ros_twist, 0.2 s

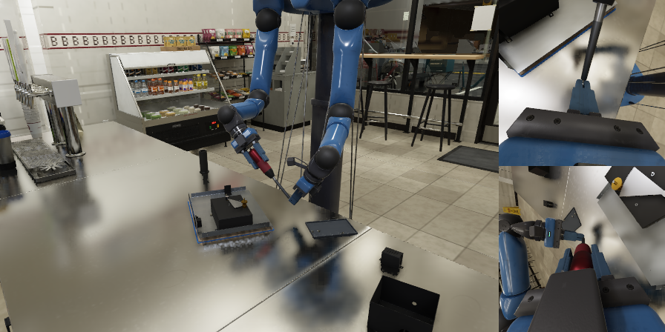R 474 150 188, -8 72 -69, 48 -58 -66, 36. L 424 271 63, 6 -55 -83, -96 -25 9, 2. Base. Camera 1239 996 597, -60 -72 -35, -76 65 -3

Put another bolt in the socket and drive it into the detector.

right_twist: {linear: {x: 0.003, y: -0.005, z: -0.008}, angular: {x: -0.25, y: 0.65, z: -0.78}}
right_gripper: {position: 0.000}
left_twist: {linear: {x: 0.000, y: 0.000, z: 0.000}, angular: {x: 0.00, y: 0.00, z: 0.00}}
left_gripper: {position: 0.000}
cmd_vel: {linear: {x: 0.000, y: 0.000}, angular: {z: 0.00}}
